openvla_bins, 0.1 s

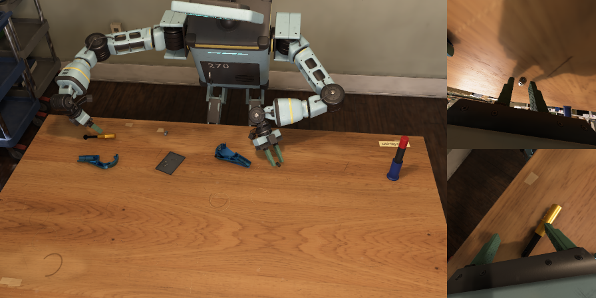R -577 -105 2084, 38 41 83, 68 49 -55, 92. L 220 51 1932, 40 92 6, 84 -39 38, 30. Base. Camera 2157, -3 -72 -69

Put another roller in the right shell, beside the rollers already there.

128 128 128 128 128 128 214 129 126 127 144 121 135 71 128 128 128
